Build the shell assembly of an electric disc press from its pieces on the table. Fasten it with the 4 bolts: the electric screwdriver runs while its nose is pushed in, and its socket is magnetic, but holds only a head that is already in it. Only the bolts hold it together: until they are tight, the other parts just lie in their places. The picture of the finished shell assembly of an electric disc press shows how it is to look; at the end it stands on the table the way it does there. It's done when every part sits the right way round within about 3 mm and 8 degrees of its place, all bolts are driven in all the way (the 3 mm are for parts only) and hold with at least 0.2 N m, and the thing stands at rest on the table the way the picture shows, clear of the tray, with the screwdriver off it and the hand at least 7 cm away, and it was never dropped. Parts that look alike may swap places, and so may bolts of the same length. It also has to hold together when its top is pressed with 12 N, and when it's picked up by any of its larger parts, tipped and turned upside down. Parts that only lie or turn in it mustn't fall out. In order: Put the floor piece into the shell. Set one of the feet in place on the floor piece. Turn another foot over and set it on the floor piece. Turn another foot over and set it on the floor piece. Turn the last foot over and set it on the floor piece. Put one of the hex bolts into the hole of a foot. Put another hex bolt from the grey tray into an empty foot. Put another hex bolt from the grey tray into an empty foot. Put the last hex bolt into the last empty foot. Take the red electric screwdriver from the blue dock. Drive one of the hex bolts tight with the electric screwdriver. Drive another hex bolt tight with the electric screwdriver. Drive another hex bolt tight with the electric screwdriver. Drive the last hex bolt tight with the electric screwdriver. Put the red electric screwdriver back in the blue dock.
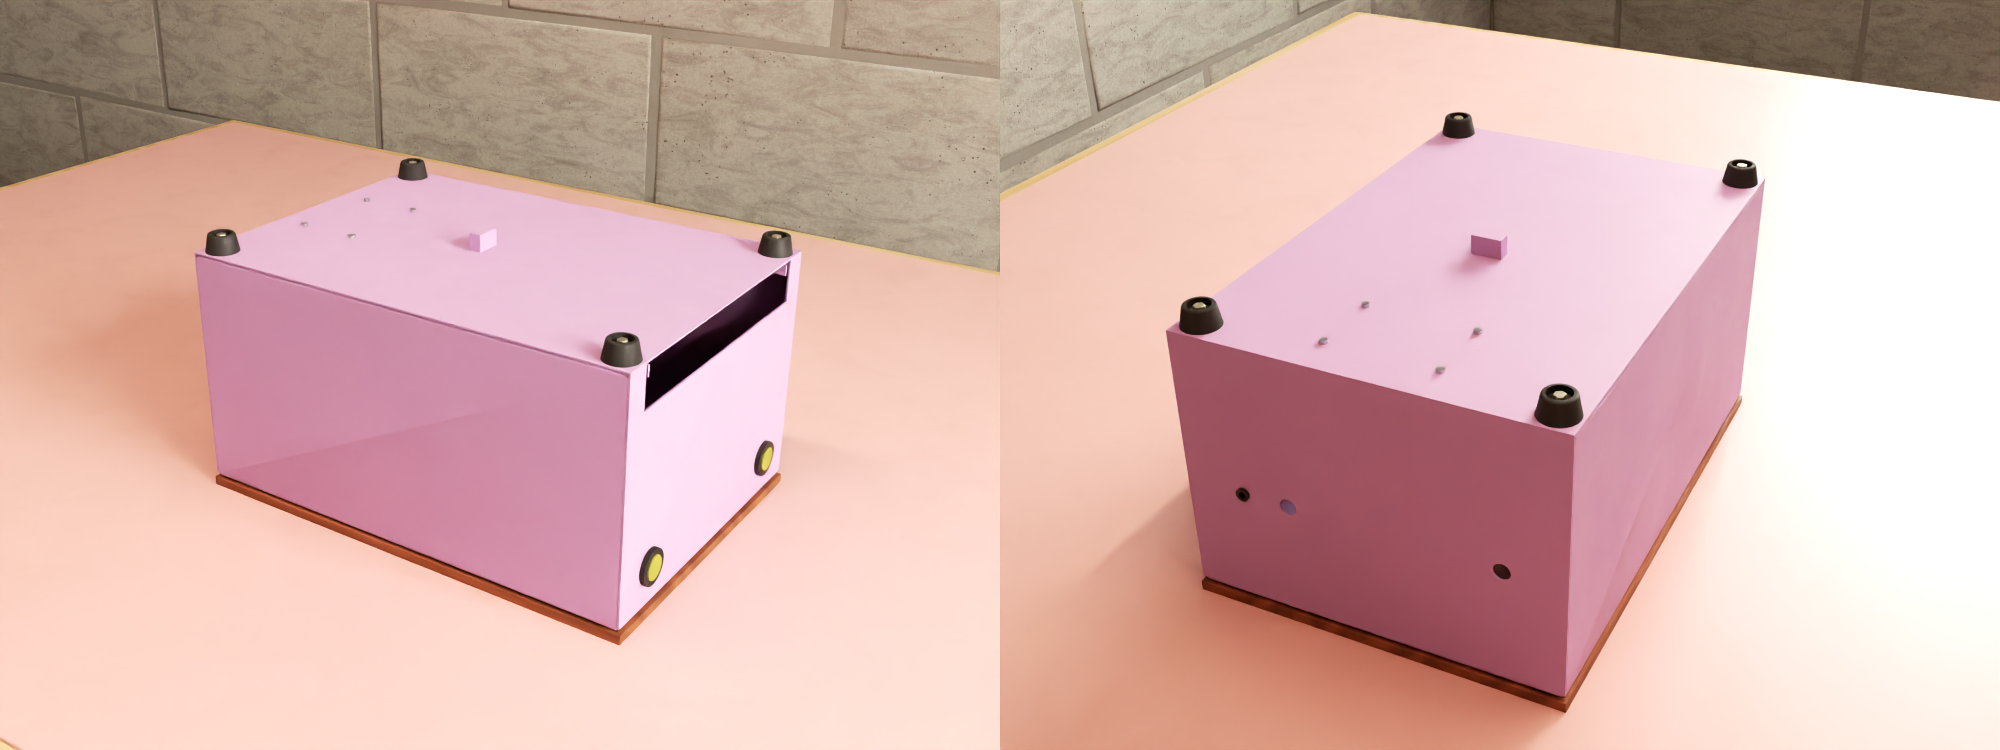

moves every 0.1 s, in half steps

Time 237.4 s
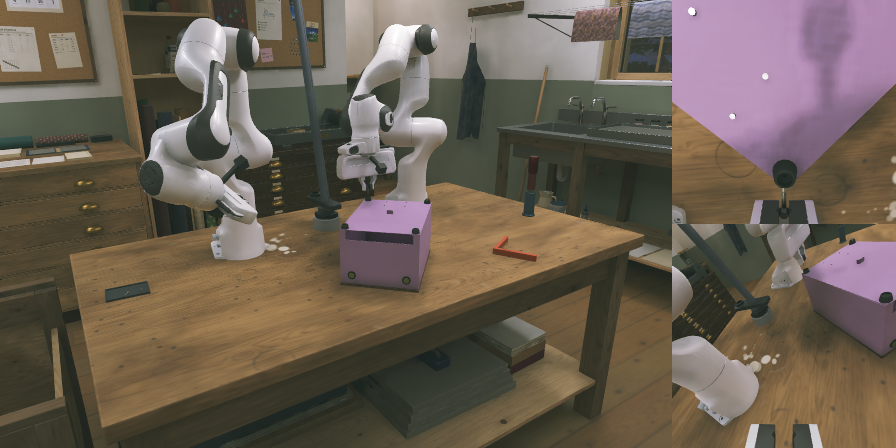C518 R435582548546544577565542437011e420488599 L524599629504600492409500458006e568483720

R394534499490526559500
R395536504491528557500
R397536506489532555500
R398540508487534555500
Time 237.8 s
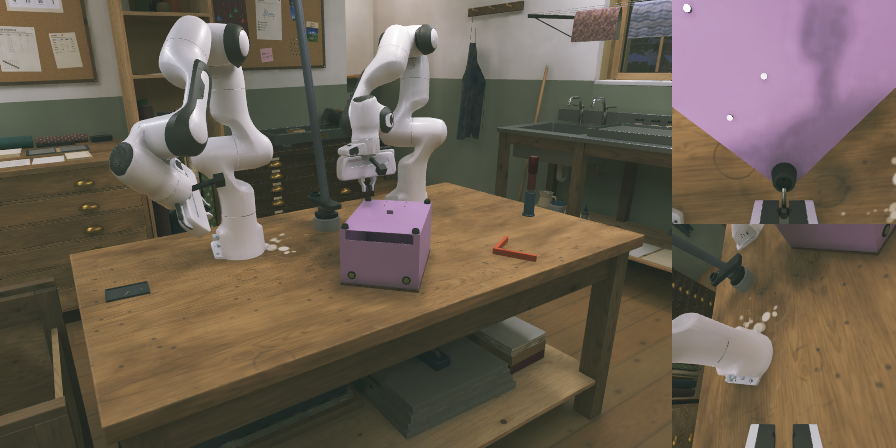C518 R416589548540563567534558426011e412485608 L524599629504600492409500458006e568483720

R400542511486538552500
R404544514484540548500
R405544514485542546500
R409546515483544546500
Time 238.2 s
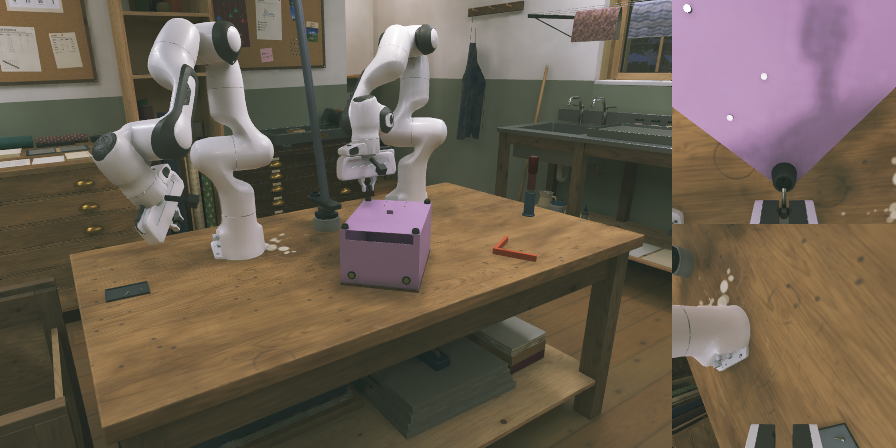C518 R392599551529583548484554417011e406484618 L524599629504600492409500458006e568483720

R416550514481546543500
R420554515478546538500
R427558516478548537500
R434560515477550534500
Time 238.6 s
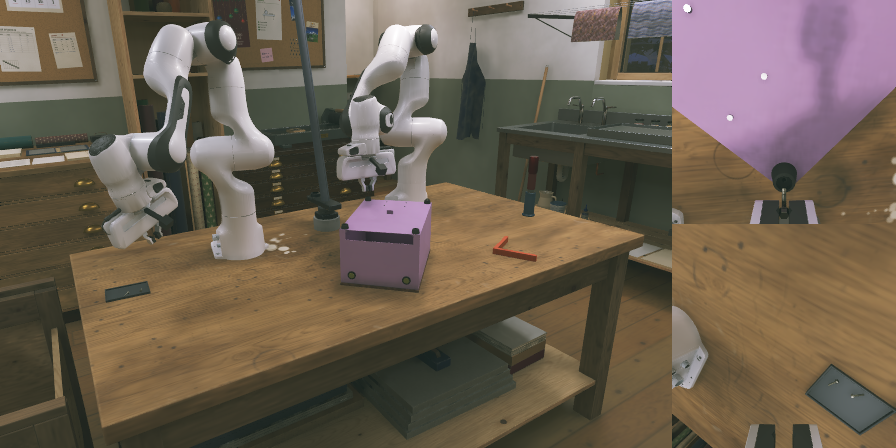C518 R375610554517595527443532425011e404484623 L524599629504600492409500458006e568483720

R440564515476550530500
R449568512475546526500
R462566509480538520500
R470562508483530515500
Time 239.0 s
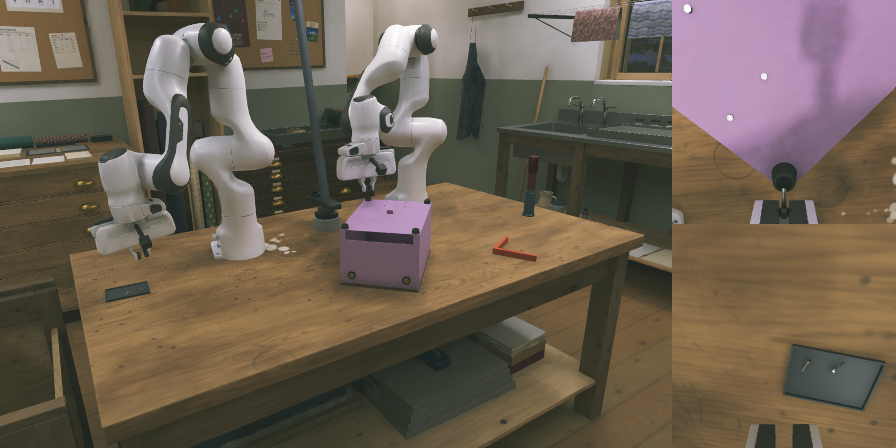C518 R364624557506600508417509445011e405485614 L524599629504600492409500458006e568483720

R474560507487522512500
R478558508490516508500
R485550505495510507500
R491538502
